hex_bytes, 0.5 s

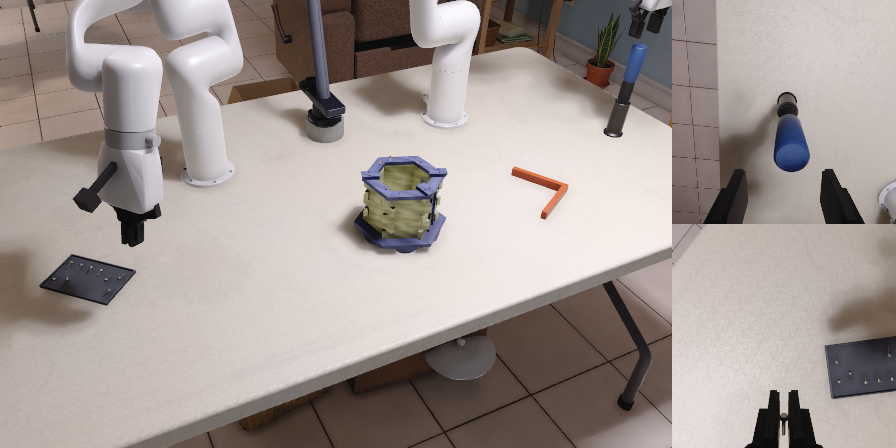R -336 637 800, -11 97 -24, -90 1 45, 6. L 732 528 1437, 0 100 0, -86 0 -51, 56. Camera 1572, 0 62 79, 100 0 0

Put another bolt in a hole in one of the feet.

60939E5F37F086284BFFF7FE7FE8008008007FF5FE
